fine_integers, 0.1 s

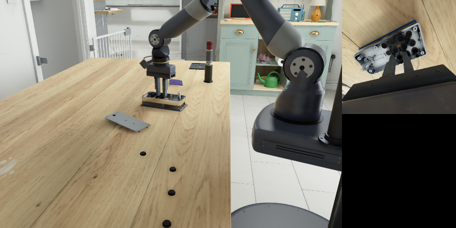R 582 -14 44, -1 -1 -100, 100 -3 0, 21. Base. Camera -5 991 429, 44 -81 -38, -88 -47 0
58249,-1411,4430,22553,21791,-197,2100,0,0,0

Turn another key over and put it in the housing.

58145,-1038,5947,22541,21778,-82,2500,0,0,0
